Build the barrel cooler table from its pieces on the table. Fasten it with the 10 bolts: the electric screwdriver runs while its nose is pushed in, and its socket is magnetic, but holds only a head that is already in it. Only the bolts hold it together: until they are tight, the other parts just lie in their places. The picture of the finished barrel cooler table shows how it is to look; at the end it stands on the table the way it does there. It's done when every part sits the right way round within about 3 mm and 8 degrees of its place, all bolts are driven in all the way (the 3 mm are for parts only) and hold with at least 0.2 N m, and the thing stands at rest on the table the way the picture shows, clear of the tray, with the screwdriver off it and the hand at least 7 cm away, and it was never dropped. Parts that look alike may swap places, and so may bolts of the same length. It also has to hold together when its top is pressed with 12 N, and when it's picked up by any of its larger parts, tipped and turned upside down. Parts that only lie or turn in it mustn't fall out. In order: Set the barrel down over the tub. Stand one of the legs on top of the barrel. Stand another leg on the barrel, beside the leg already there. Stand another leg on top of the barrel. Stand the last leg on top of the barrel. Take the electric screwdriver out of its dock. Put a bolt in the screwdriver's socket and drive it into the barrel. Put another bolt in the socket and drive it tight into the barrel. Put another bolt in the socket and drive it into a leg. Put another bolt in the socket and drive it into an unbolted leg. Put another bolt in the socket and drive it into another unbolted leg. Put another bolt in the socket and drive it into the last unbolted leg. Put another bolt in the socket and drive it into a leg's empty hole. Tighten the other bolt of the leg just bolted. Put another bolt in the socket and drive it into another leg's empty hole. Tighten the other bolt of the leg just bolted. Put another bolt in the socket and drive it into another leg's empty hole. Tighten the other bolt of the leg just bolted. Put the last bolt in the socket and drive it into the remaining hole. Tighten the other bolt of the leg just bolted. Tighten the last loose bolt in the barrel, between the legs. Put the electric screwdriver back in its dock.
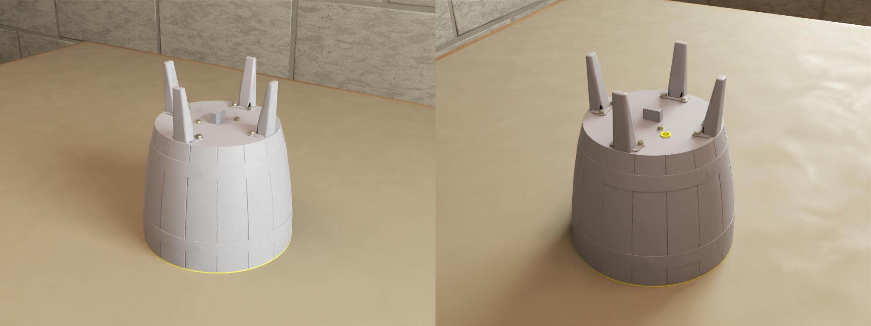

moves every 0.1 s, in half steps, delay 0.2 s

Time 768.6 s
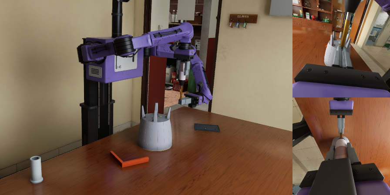C515 R550571633498600501582502443035e476531597 L551607633426501433433501574002e570552730

hold
hold
R498484501 L500502500
R498464501 L500508500
R485456491 L497512497501500498500
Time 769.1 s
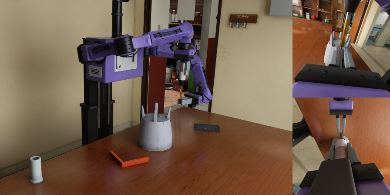C515 R550571633498600501582502443035e476531597 L551607633426501433433500574012e570552730

R463462477 L490512492505500495500
R435478457 L478510481511500487500
R410494439 L467508469520500480500
R395504428 L458504457526500473500
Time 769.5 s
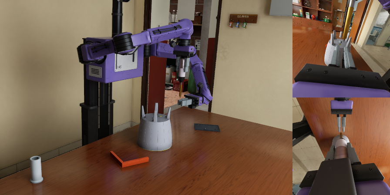C515 R548566632498600501582502443035e475528597 L551609633426502433433501574012e570552729

R388508426 L451504453531500467500
R396514434 L450502451534500462497
R412524447 L450504451534500462509
R435540463 L452504452534498462497
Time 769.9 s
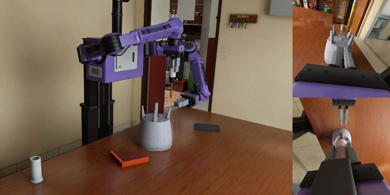C515 R534566622499600501582501443035e461530585 L545610627427519434433500574012e569545725

R460556481 L453506454532498465500
R481564492 L456508458527500470500
R494564500 L456514460521500476497
R499552502 L459520461514500484500
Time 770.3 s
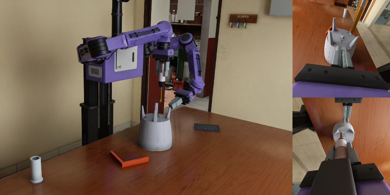C515 R522571615499600501582501443035e449534578 L537610619434545440433500574005e564531715

R499534502 L459528461508500490506
R499520502 L462528466
R498512501 L471524475
R500508500 L481518484
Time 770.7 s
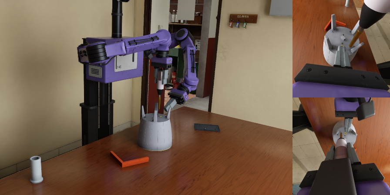C515 R521580615498600501582502443035e448539576 L531613613439558445433500574002e557526705

R501508502 L489510490
L495506497
L498506499
hold
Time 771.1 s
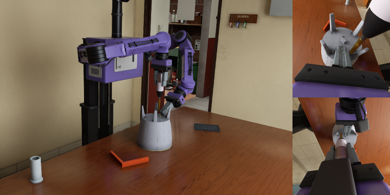C515 R521583615498600501582502443035e448540576 L526616609440558446433500574002e556529701

R498498501 L498506501
hold
L500506500
hold
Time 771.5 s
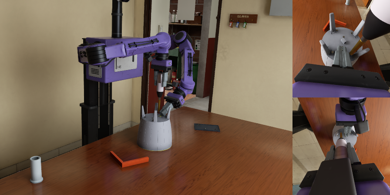C515 R521583615498600501582502443035e448540576 L526617609440558445433501574002e556529701

hold
hold
hold
hold
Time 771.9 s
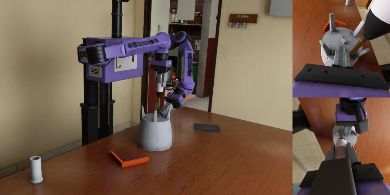C515 R521583615498600501582502443035e448541576 L526617609440558445433501574002e556530701

hold
hold
hold
hold
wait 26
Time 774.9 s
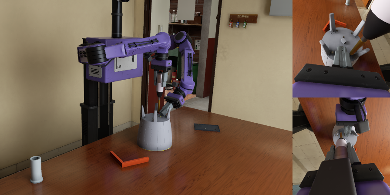C515 R521583615498600501582502443035e448541576 L526617609440558445433501574002e556530701

hold
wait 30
R500500500
R498502501
R499504502
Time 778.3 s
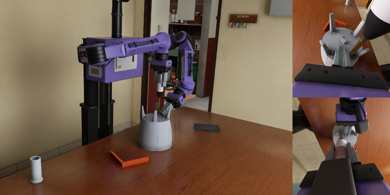C515 R521583615498600501582502443035e448541576 L526617609440558445433501574002e556530701

R496504501
hold
R498502501
hold
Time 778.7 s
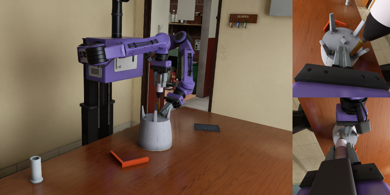C515 R520584615498600501582502443035e448541576 L526617609440558445433501574002e556530701

R501502502
hold
hold
hold
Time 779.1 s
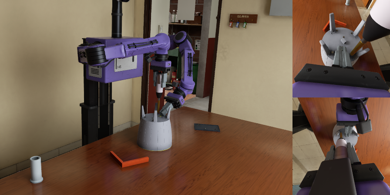C515 R520584615498600501582502443035e448541576 L526617609440558445433501574002e556530701

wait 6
R500500500
R500502500
hold
R499502498
hold
hold
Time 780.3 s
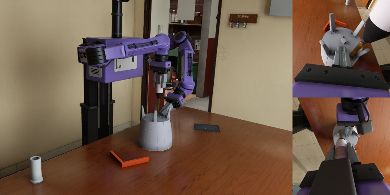C515 R520585616498600501582502443035e448542576 L526617609440558445433501574002e556530701

R502500499
R502500499
hold
R500500500
hold
R501500502
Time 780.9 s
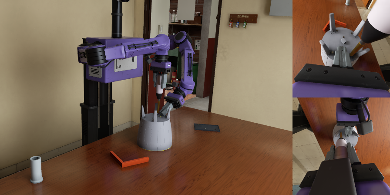C515 R520585615498600501582502443035e448542576 L526617609440558445433501574002e556530701

hold
hold
hold
R499500498
hold
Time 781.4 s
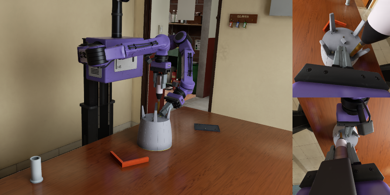C515 R520586616498600501582502443035e448542576 L526617609440558445433501574002e556530701

hold
hold
hold
hold
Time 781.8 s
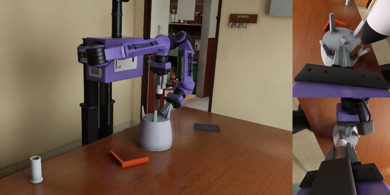C515 R520586615498600501582502443035e448542576 L526617609440558445433501574002e556530701

hold
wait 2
R502500499
hold
R502502499
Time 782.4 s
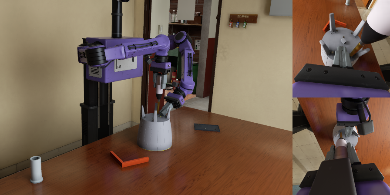C515 R520586615498600501582502443035e448542576 L526617609440558445433501574002e556530701

R500502500
R500502500
hold
R502504499
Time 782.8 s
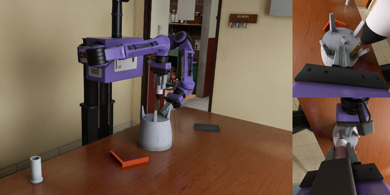C515 R520586616498600501582502443035e448542576 L526617609440558445433501574002e556530701

hold
R503502497
R505502497
R505502495
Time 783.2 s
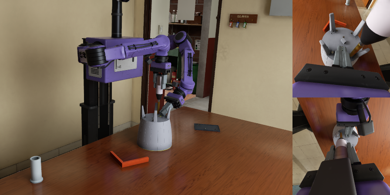C515 R520586616498600501582502443035e448542576 L526617609440558445433501574002e556530701

R507502494
hold
R503502497
R502502499497500497500
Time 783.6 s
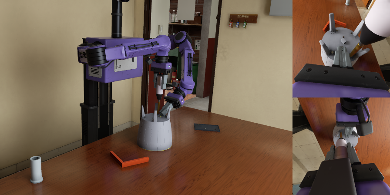C515 R521586615498600501582503443035e448542576 L526617609440558445433501574002e556530701

R498502501
R498502501
hold
hold
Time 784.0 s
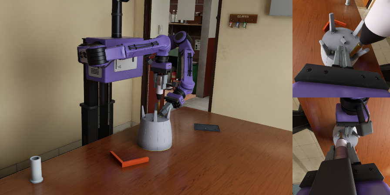C515 R520586615498600501582502443035e448542576 L526617609440558445433501574002e556530701

R499502498
hold
hold
hold
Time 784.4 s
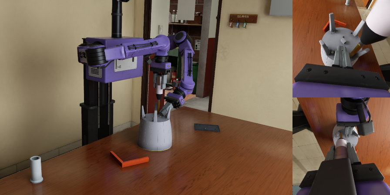C515 R520586616499600501582501443035e448542576 L526617609440558445433501574002e556530701

hold
hold
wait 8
R501504498
R501506498
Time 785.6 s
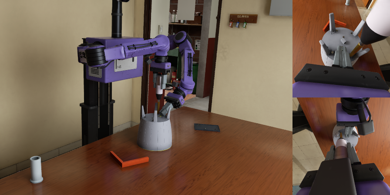C515 R520586616499600501582501443035e447542576 L526617609440558445433501574002e556530701

R501508498
R502508499
hold
R500508500
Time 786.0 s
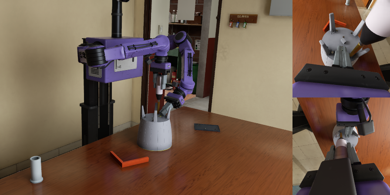C515 R520587616499600501582501443035e447543576 L526617609440558445433501574002e556530701

hold
hold
hold
hold
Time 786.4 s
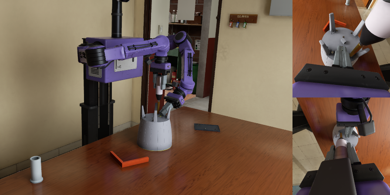C515 R520587616499600500582501443035e448543576 L526617609440558445433501574002e556530701

hold
hold
hold
R501508498
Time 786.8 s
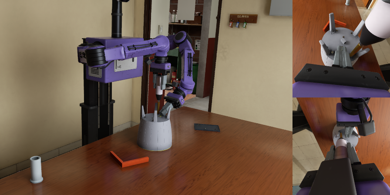C515 R520587616499600500582501443035e447543576 L526617609440558445433501574002e556530701

hold
hold
hold
R502508499
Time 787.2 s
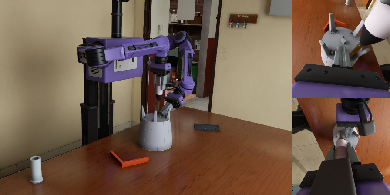C515 R520587616499600500582501443035e447543576 L526617609440558445433501574002e556530701

hold
hold
hold
R501508498
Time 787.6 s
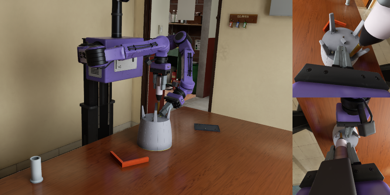C515 R520587616499600500582501443035e448543576 L526617609440558445433501574002e556530701

hold
hold
hold
hold
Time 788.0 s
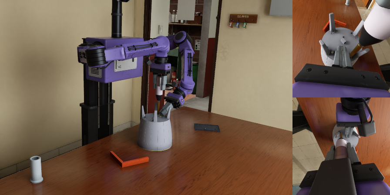C515 R520588616499600500582501443035e448543576 L526617609440558445433501574002e556530701

hold
hold
hold
hold
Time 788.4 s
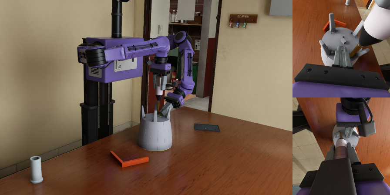C515 R520588616499600500582501443035e448543576 L526617609440558445433501574002e556530701

hold
hold
hold
hold
